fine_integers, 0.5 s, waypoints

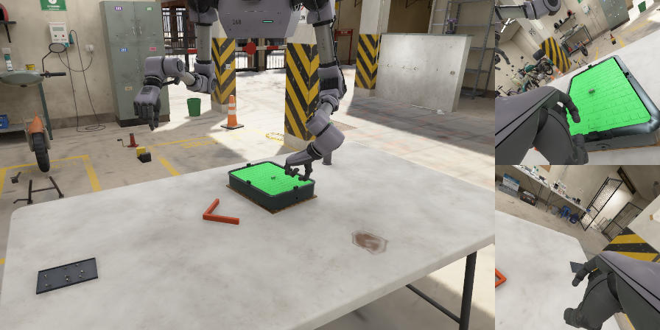R 396 -265 311, 8 3 -100, 98 19 8, 22, tips 15 21 124, 23 72 125, 5 44 74, -11 40 66, -27 38 60. L 247 221 110, -4 -10 -99, 19 98 -11, 8, tips 16 -30 109, 22 -63 109, 5 -44 74, -11 -40 66, -27 -38 60. Base. Camera 1440 470 641, -87 -32 -37, -34 94 -1
39596,-26538,31062,19748,23895,1181,2233,1484,2065,12440,2277,7242,12518,500,4353,7434,-1130,4005,6617,-2707,3772,5959,24715,22068,10996,-3016,-30915,1627,826,1565,-2989,10874,2232,-6271,10920,500,-4358,7376,-1133,-4029,6565,-2707,-3772,5953,0,0,0

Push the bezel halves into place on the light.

37216,-25301,26772,19482,24721,1292,2987,1478,1469,12440,2298,7859,12522,500,4358,7379,-1158,3947,6619,-2708,3771,5967,28088,23310,15668,2510,-31193,1536,812,1575,-2995,10874,2204,-6280,10915,500,-4380,7337,-1152,-4027,6576,-2708,-3771,5961,-1,1,0
